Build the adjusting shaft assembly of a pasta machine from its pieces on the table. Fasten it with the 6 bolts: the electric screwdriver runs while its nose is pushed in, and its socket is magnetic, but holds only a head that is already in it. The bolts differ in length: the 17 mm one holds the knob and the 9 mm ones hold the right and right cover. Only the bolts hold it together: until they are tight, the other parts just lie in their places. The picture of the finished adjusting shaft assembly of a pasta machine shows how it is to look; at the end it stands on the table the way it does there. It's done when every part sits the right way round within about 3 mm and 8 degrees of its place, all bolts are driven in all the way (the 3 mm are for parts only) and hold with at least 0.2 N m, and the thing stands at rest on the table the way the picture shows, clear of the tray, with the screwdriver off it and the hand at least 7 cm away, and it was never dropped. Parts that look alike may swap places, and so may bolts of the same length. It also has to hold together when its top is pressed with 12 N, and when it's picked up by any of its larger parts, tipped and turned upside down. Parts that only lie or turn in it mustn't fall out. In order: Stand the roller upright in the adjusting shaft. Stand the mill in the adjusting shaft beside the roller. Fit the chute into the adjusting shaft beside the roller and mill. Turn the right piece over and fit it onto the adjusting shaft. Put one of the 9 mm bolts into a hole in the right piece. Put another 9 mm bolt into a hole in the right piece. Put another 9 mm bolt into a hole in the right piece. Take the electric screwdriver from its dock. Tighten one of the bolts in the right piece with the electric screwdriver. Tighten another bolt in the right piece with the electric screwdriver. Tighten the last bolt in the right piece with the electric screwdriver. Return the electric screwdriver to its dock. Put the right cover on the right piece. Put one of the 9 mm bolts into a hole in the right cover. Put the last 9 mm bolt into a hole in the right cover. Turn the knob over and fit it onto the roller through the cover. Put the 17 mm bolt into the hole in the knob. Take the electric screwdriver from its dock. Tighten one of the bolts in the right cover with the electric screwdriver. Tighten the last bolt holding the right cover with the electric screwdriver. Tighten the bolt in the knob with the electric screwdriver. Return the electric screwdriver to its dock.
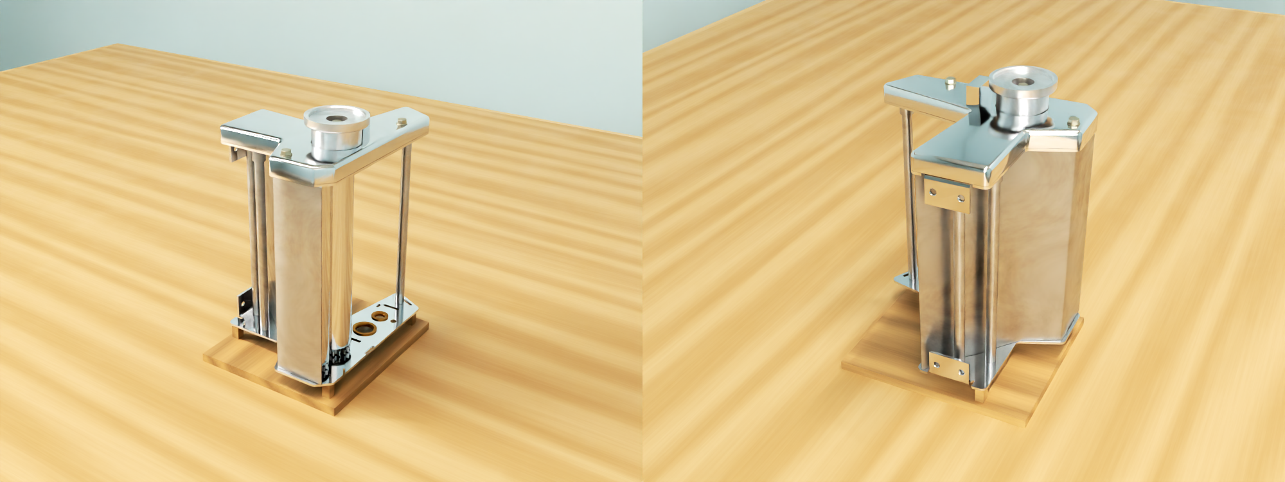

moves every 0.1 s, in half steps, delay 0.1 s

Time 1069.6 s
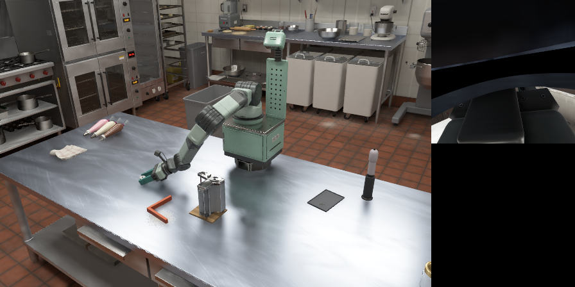C525 R398732646410542504495500400048e488642612

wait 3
R500500500500500500460
R500500500500500500460
R500500500500500500460
R500500500500500500460
R500500500500500500490
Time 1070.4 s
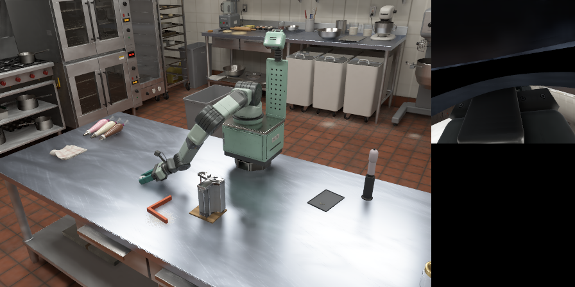C525 R398732646410542504495500400038e488642612

R500500500500500500490
R500500500500500500490
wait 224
R500498500
R500492500
R500484500
R500476500499502497500
R499474502499506495500
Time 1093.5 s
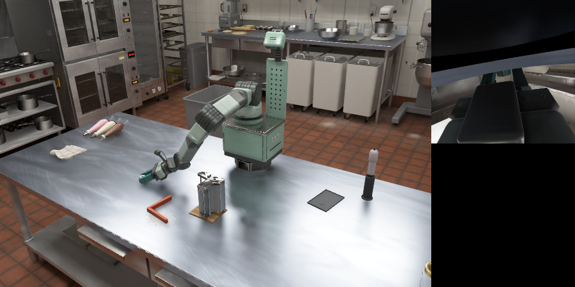C525 R398730646410542504495500400038e488640612

R498476503497512494500
R499484506495520488500
R500492507493526484500
R500500507490528481500
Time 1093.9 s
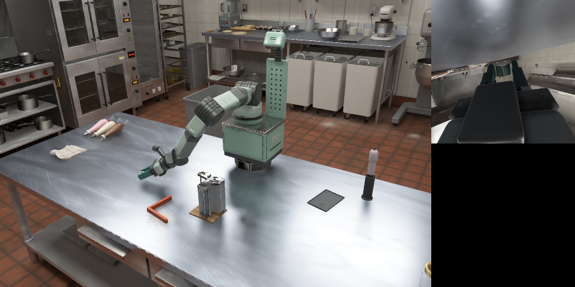C525 R398725647413548511486498401038e488632612

R501504505489528480500
R501504505490528478500
R501504505489526480500
R501504505487526479500
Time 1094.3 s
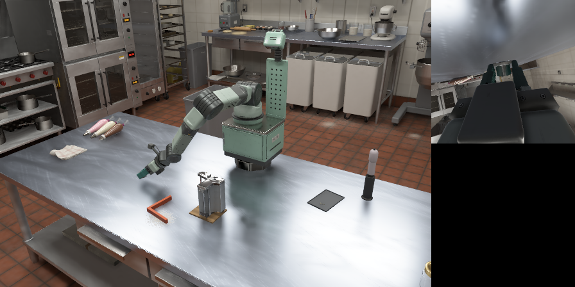C525 R398726649425561524465495406038e487625614

R501504505485528478500
R502504504485526478500
R502504504485524478500
R502502504483524477500e478488518
